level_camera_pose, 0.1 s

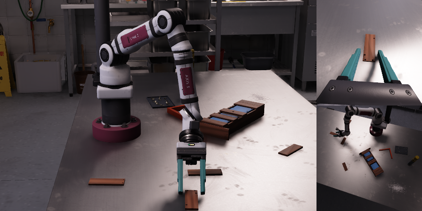R 84 605 1173, -4 57 -82, -100 0 5, 46. Camera 621, 0 30 95, 100 1 0
R521651543496557418400500505046

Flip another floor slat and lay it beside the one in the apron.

R521652543
